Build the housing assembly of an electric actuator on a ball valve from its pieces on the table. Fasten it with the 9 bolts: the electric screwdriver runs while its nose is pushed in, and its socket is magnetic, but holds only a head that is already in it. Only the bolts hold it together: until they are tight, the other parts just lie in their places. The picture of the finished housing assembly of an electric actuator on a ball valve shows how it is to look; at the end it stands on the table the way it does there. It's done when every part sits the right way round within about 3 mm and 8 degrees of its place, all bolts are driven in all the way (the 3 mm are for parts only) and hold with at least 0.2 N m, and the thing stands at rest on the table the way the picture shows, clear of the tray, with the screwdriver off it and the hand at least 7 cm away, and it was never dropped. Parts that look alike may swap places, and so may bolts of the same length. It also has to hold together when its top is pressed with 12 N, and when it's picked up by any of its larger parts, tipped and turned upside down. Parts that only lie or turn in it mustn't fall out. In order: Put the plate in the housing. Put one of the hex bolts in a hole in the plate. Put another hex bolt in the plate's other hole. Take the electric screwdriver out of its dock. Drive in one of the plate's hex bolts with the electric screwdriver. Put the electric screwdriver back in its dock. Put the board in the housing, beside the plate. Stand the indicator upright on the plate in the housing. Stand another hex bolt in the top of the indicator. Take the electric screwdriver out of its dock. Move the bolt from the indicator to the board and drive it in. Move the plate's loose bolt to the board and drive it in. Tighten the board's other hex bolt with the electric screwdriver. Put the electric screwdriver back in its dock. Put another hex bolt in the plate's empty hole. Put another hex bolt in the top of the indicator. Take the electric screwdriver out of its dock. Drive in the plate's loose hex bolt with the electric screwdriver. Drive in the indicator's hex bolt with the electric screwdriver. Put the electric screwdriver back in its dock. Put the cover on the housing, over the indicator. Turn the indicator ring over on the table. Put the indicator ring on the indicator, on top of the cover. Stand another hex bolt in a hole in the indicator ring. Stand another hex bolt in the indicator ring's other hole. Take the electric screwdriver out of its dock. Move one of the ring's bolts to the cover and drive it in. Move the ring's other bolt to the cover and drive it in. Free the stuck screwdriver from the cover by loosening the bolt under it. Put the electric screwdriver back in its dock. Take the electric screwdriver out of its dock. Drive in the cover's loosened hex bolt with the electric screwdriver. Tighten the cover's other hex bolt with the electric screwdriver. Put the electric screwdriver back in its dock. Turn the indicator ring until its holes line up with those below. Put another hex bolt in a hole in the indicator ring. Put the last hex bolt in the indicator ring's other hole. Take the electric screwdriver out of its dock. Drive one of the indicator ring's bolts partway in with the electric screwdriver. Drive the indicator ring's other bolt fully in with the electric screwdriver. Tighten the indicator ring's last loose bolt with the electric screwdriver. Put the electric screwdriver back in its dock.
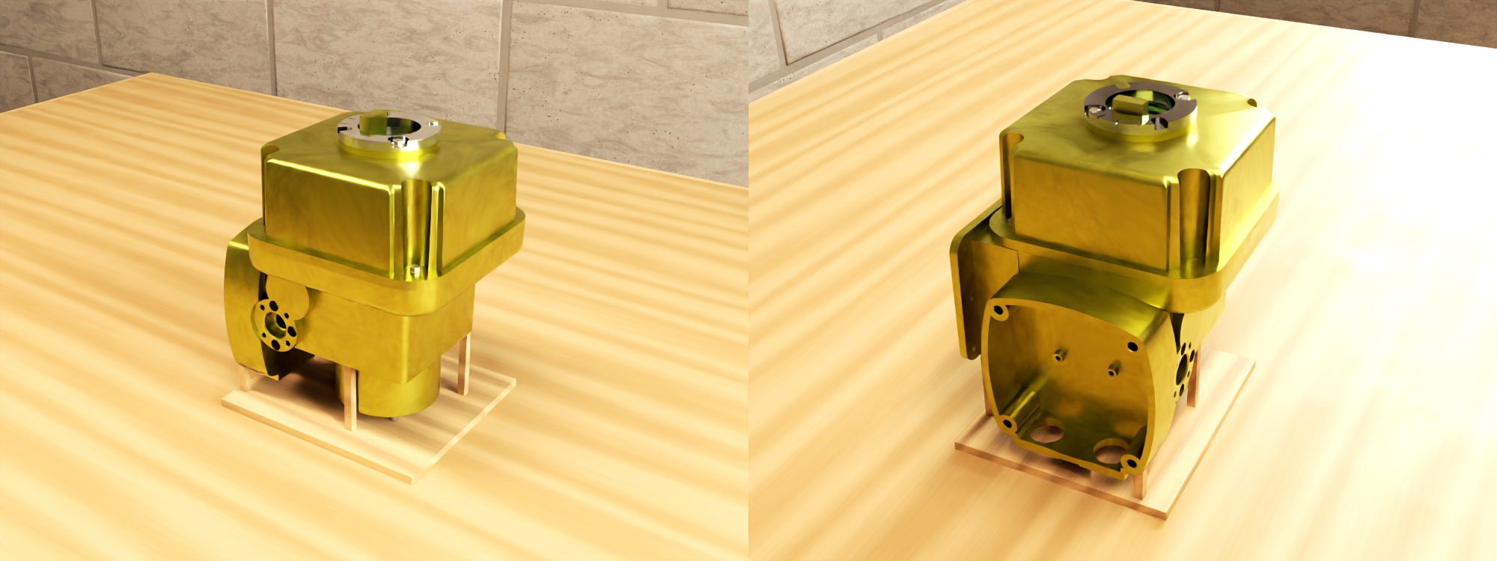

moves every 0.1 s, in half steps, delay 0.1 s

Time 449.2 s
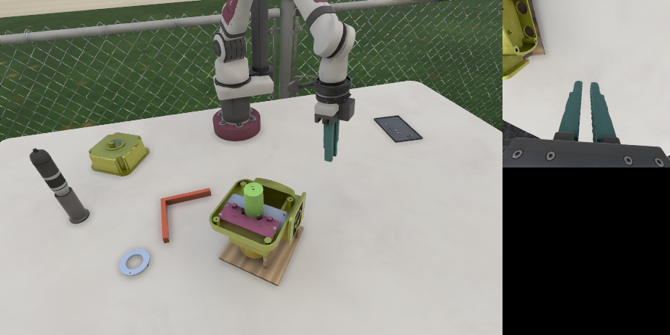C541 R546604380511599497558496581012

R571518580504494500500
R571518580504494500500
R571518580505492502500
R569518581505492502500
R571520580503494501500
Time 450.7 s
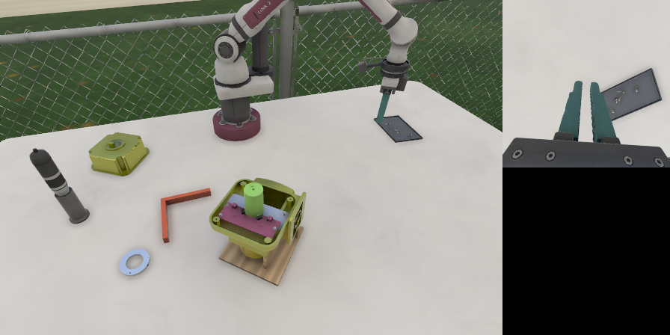C541 R600620442502600501543498590012

R570524576500494500500
R570522574500494500500
R564522568
R553524556502496499500
R537522539502496499500
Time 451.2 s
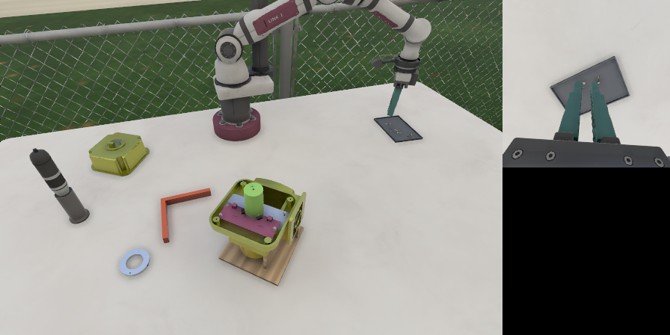C541 R616626460500600501539499592012

R522518524
R511512512
hold
hold
hold
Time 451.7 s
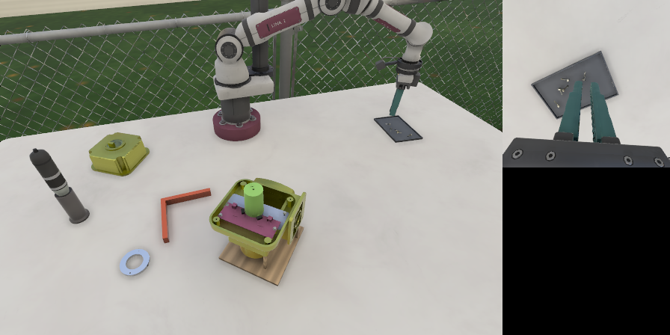C541 R619629463500600501538499593012

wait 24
R500502500
R502508499
R501518497
R500528496
R500534496
